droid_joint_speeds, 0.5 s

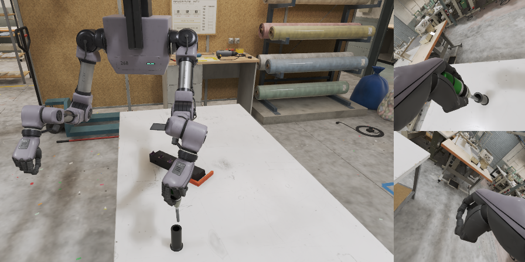R joints 5 13 111 12 -78 5, 499 -331 207, 0 0 -100, 100 0 0, 0, tips 15 41 108, 21 50 110, 5 43 70, -11 41 62, -27 38 56. L joints 37 -1 73 17 -83 -34, 643 213 228, -6 6 -100, -80 59 9, 29, tips 15 -22 124, 22 -66 125, 5 -65 125, -12 -43 56, -28 -40 51. Torso joints 563. Base. Camera 1351 284 831, -89 -1 -45, -2 100 2

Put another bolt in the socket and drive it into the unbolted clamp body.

[0.00, 0.00, 0.00, 0.00, 0.00, 0.00, 1.00, 0.000, 0.000, 0.000, 0.000, 0.000, 0.000, 0.000, 0.000, 0.000, 0.000, 0.000, 0.000, 0.000, 0.000, 0.000, 0.01, 0.00, 0.01, 0.00, -0.02, 0.01, 0.86, 0.000, 0.004, 0.003, 0.000, -0.005, 0.002, 0.000, -0.005, 0.002, 0.000, 0.000, 0.000, 0.000, 0.000, 0.000, 0.000, 0.000, 0.000, 0.000]
